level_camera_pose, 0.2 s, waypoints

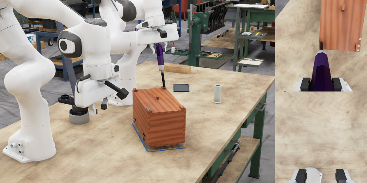R -128 458 1205, 0 100 0, -52 0 -86, 43. L 99 404 1829, 14 96 -23, -96 8 -27, 31. Camera 757, 0 32 95, 100 1 0
R468614551500600500448500414043 L525601707514596477404508473031

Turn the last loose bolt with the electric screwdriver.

R468614551500600500450500414043 L525602707514596477404507473000
